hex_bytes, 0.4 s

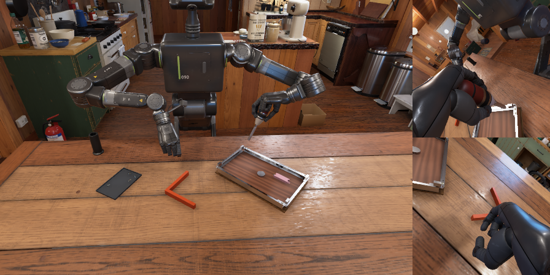R -116 592 792, 15 99 5, 34 0 -94, 4, tips 18 33 106, 18 61 107, 7 43 74, -10 40 66, -21 39 60. L 226 459 872, -35 94 1, 89 33 -32, 28, tips 15 -25 124, 23 -67 126, 6 -67 125, -10 -43 56, -22 -42 51. Base. Camera 658, 0 54 84, 100 0 0

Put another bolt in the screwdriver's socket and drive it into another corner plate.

3DF88578578B8479F8F538008008008008008008008008008008008008008008008007FB800800800800DF5800800800800800800800800800800800800800800800800800800
